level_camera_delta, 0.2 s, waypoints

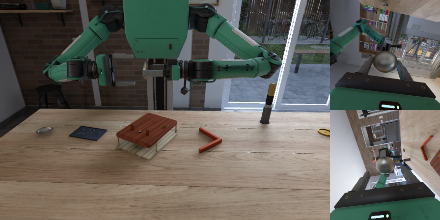R -130 207 784, 100 0 -5, 0 100 0, 92. L -68 207 784, -100 1 4, -4 1 -100, 69. Base. Camera 537, 0 43 90, 100 1 0

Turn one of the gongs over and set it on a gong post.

R526500502500500500500 L500501500500500500490 B500500500
